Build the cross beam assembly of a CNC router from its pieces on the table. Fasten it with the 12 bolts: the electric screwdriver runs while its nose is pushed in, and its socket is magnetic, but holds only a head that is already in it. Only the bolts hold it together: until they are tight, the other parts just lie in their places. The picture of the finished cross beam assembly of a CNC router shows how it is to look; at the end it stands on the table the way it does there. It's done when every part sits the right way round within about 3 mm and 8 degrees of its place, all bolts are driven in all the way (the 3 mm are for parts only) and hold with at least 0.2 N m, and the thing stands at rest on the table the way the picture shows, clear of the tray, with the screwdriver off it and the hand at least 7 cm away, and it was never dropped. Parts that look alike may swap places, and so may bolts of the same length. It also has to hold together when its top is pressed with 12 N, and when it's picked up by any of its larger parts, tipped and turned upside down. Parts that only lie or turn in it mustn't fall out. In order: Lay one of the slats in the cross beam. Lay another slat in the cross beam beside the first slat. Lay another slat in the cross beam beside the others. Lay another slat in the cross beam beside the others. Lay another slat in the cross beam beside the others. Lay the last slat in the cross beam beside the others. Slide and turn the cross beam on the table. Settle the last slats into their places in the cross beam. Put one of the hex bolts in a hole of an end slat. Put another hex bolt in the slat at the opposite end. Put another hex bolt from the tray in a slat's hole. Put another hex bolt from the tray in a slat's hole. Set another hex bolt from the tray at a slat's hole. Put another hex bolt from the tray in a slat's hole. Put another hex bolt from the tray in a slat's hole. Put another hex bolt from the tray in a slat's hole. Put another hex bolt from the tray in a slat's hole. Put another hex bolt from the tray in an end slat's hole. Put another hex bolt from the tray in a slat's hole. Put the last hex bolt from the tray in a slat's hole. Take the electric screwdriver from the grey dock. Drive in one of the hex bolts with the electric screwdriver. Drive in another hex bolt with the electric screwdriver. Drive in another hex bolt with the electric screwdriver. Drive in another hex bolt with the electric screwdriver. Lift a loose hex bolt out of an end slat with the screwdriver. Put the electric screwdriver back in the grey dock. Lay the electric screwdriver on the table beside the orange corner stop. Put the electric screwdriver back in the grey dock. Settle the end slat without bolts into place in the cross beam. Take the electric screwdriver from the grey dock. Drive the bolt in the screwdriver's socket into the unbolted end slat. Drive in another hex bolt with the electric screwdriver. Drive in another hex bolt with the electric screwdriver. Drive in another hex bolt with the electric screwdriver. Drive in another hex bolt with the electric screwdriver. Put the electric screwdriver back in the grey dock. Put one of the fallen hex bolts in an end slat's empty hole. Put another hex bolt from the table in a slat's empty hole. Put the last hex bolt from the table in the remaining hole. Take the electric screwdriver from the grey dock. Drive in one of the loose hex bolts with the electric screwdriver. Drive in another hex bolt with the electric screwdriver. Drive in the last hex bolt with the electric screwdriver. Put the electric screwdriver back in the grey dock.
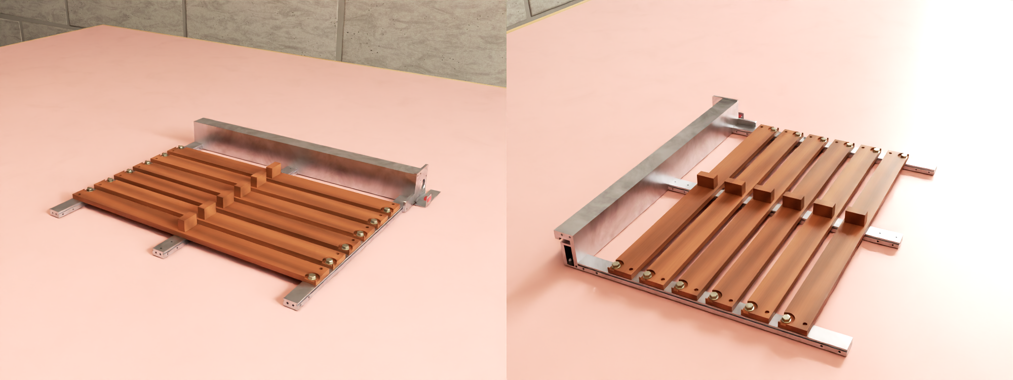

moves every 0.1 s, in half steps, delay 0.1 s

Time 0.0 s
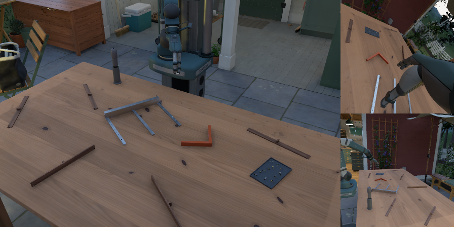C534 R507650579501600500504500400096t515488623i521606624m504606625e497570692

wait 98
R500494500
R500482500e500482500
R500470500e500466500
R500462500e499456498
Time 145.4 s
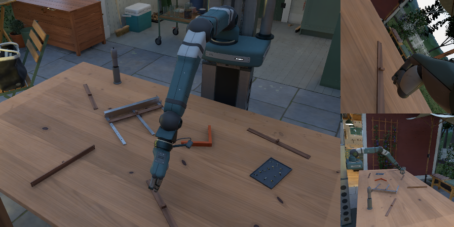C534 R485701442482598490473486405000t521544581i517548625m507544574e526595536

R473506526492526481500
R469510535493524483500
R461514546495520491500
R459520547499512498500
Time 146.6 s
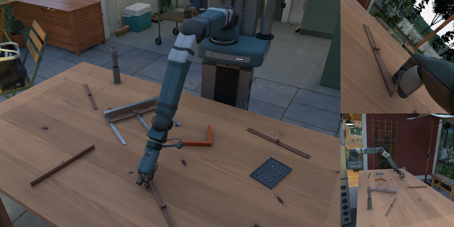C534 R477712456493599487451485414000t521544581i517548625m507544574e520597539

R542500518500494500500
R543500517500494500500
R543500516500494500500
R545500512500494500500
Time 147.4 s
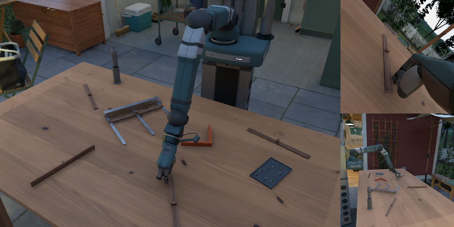C534 R495712462493599486458485411000t521544581i517548625m507544574e527588537

R548498504500494500500
R547500499500492500500
R547502499502492499500
R542498498502494499500
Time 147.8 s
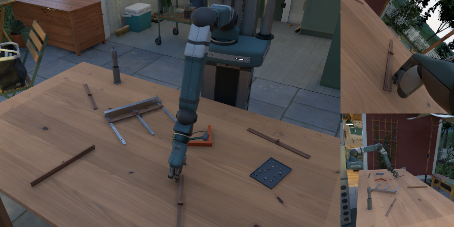C534 R505712463494599486463484409000t521544581i517548625m507544574e531586536

R522488499
R501472493
R497452470500498500500
R500446454
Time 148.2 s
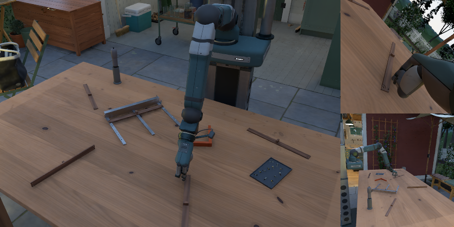C534 R510709463495599486465485408000t521544581i517548625m507544574e534583536

R503464467500498500500
R501488488
hold
hold
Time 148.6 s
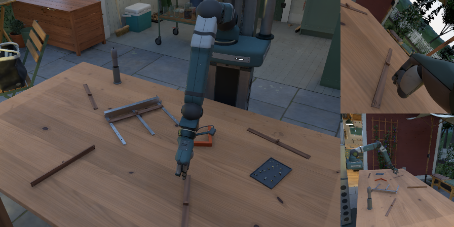C534 R510701456495599486466485407000t521544581i517548625m507544574e535579536

hold
Ri500501500
Rt499500511i498511503
Rt497488533i497532504
Rt495461542i498542502
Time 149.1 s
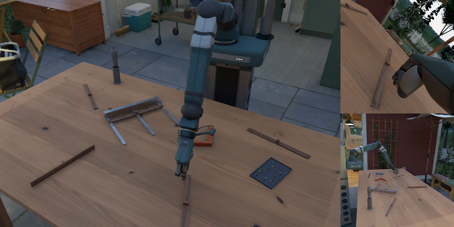C534 R510701456495599486466485407000t520544595i515561628m507544574e535580536

Rt496449530i500539498
Rt498458511i501531495
Rt499478499
Rt499490498
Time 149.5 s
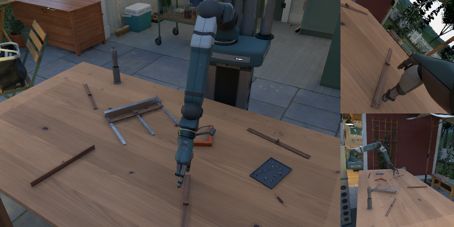C534 R510701456495599486466485407063t516495625i515601625m507544574e535580536

Ri500503499
hold
R500498500t500507501i499495501
R500484500501498502500t500516501i499489501
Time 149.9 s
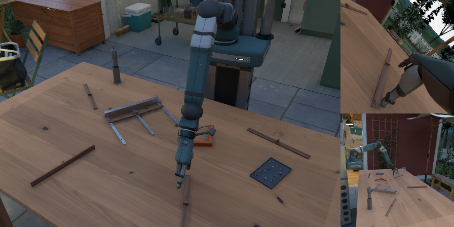C534 R510701456495599486466485407071t515488623i516605624m507544574e535580536

R500468496506494503500t500515501i500487501
R498462471512490505500t500512500i500487500
R495464444515484508500t500512500i500487500
R495480428517482507500t500514500i500487500
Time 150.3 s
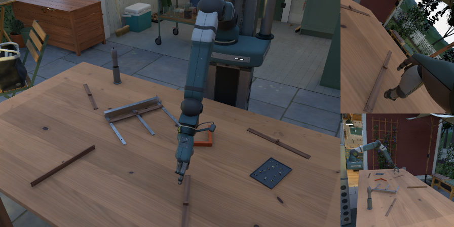C534 R510695452493599491472490404045t515506624i515588625m507544574e536576537

R496494425515482508500t500513500i500488500
R497504436512486505500t500510500i500488500
R498510449506492503500t500508500i500489500
R499518469501496502500t500507500i500495500
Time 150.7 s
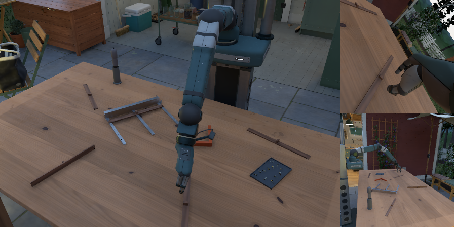C534 R509694438489599501484500401023t515521625i515573625m507544574e537587534

R501522486t500503500i500496500
R502516495t500500499i500499500
Rt501504499i501493499m500500499
R501500502500500500500t501509498i501490498m500500497
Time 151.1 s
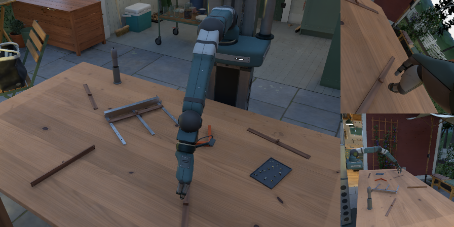C534 R509698434488599501485500401015t515525624i515567625m507544574e537595532

Rt501509498i501490497
R500500500t499498501i499504501m499500502
Ri499508502m499500502
Rm500500502
